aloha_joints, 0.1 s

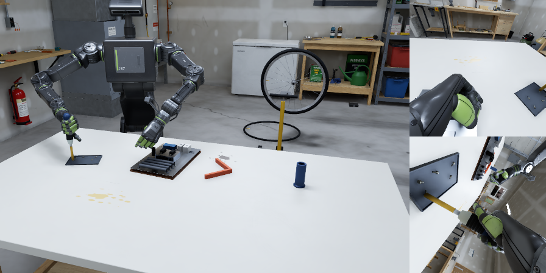R joints 50 52 -70 91 -11 -8 -4, 644 -224 911, 95 -15 -26, 14 99 -5, 0, tips 65 97 78, 21 30 72, 5 29 62, -11 28 57, -27 37 70. L joints 74 30 -95 58 119 -31 13, 638 95 857, -17 -61 -77, -98 15 10, 0, tips 21 -44 80, 17 -47 124, 6 -44 74, -10 -40 66, -22 -38 60. Torso joints 424. Base. Camera 2140 332 1476, -93 4 -36, 4 100 0
[1.298, 0.522, -1.664, 1.006, 2.073, -0.538, 0.228, 0.00, 0.021, -0.044, 0.080, 0.017, -0.047, 0.124, 0.006, -0.044, 0.074, -0.010, -0.040, 0.066, -0.022, -0.038, 0.060, 0.871, 0.900, -1.219, 1.580, -0.196, -0.135, -0.077, 0.00, 0.065, 0.097, 0.078, 0.021, 0.030, 0.072, 0.005, 0.029, 0.062, -0.011, 0.028, 0.057, -0.027, 0.037, 0.070, 0.424, 0.000, 0.000, 0.000]

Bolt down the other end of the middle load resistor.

[1.299, 0.522, -1.664, 1.006, 2.073, -0.539, 0.228, 0.00, 0.022, -0.044, 0.080, 0.017, -0.047, 0.124, 0.006, -0.043, 0.075, -0.010, -0.040, 0.065, -0.022, -0.038, 0.060, 0.869, 0.896, -1.217, 1.586, -0.196, -0.156, -0.076, 0.01, 0.064, 0.096, 0.080, 0.021, 0.030, 0.069, 0.005, 0.031, 0.059, -0.011, 0.029, 0.053, -0.027, 0.039, 0.068, 0.424, 0.000, 0.000, 0.000]
